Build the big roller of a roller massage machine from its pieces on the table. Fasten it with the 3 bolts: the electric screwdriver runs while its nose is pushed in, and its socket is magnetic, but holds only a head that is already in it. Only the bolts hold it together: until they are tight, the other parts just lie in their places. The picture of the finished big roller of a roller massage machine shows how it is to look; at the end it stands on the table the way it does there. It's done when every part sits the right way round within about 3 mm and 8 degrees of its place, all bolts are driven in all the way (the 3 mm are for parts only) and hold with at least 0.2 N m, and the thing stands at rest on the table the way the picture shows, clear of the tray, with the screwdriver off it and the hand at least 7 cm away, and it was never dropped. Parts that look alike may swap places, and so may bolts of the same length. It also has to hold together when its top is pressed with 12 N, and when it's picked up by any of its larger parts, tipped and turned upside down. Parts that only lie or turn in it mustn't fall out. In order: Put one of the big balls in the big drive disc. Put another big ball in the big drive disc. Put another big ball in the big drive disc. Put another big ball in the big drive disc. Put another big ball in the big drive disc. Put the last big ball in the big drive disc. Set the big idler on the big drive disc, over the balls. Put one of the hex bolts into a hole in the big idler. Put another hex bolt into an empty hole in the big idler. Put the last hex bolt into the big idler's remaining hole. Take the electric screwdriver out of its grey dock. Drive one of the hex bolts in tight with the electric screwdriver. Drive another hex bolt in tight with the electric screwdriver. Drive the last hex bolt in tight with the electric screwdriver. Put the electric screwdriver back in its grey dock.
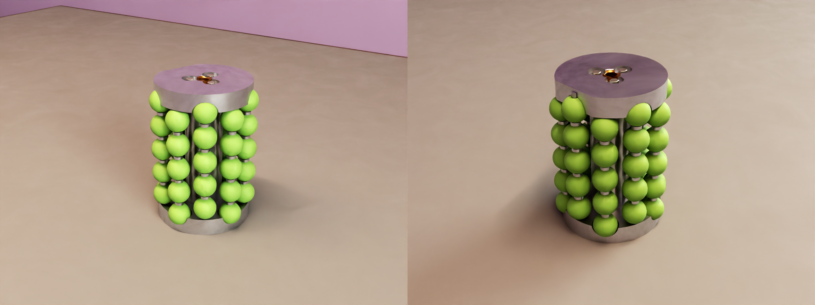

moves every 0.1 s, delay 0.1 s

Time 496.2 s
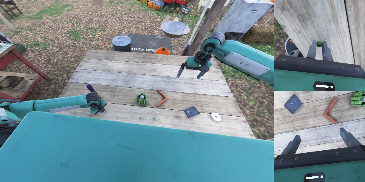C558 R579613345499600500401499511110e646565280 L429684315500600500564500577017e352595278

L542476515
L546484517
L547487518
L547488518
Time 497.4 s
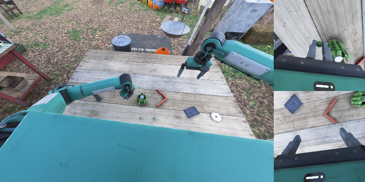C559 R579613344499600500401499511110e646565280 L486665337500600500564500577017e399616313

L545489516
L545489517
L543492517
L534502513
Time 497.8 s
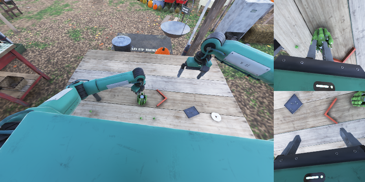C559 R579613344499600500401499511110e646565280 L506661345500600500564500577017e419615321

L523513508
L510515504
L502511501
L499505499
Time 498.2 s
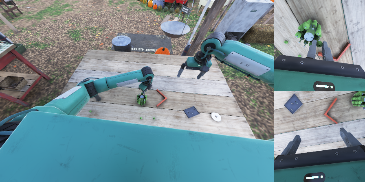C559 R578613344499600500401499511110e646565280 L514665348500600500564500577017e425615322

hold
hold
hold
hold
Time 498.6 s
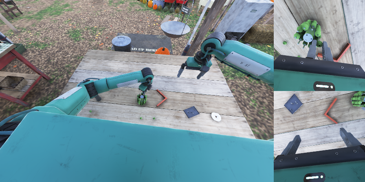C559 R579613344499600500401499511110e646565280 L514666348500600500564500577017e425616322

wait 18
L499500498
L499502497
L498503497
L499503499
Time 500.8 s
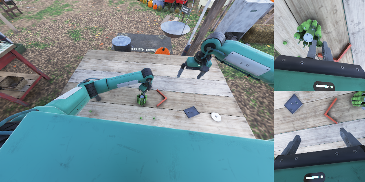C559 R579613344499600500401499511110e646565280 L514667348500600500564500577017e425616321

L499502499
L499502499
hold
L499501499
